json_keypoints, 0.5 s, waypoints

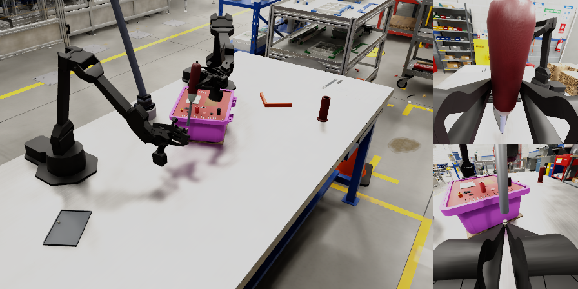R 351 -160 109, 0 93 -36, 100 0 0, 2. L 352 -111 276, -9 -99 -9, -100 9 -1, 34. Camera 1162 -1195 852, -47 72 -52, 83 56 3
{"right": {"points": [350.7, -271.7, 152.0, 339.7, -159.7, 108.8, 361.4, -159.7, 108.7]}, "left": {"points": [362.6, 8.3, 286.5, 325.3, -108.4, 275.7, 379.4, -113.1, 276.2]}}

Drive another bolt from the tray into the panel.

{"right": {"points": [351.2, -268.8, 160.7, 340.4, -157.2, 116.8, 360.4, -157.0, 116.9]}, "left": {"points": [363.4, 8.4, 285.2, 329.6, -108.4, 273.8, 374.3, -112.7, 274.3]}}
